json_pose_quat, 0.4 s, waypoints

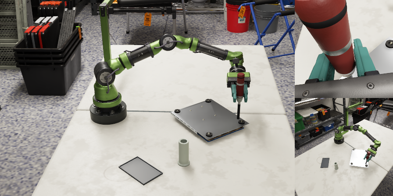R 586 -100 156, 4 -90 -44, -100 -5 0, 34. Camera 422 -1718 1019, -12 87 -47, 99 11 -4
{"arm": {"position": [0.586, -0.100, 0.156], "rotation": [0.364, 0.613, -0.586, 0.384], "gripper": 0.034}}

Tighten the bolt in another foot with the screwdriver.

{"arm": {"position": [0.599, -0.103, 0.154], "gripper": 0.000}}
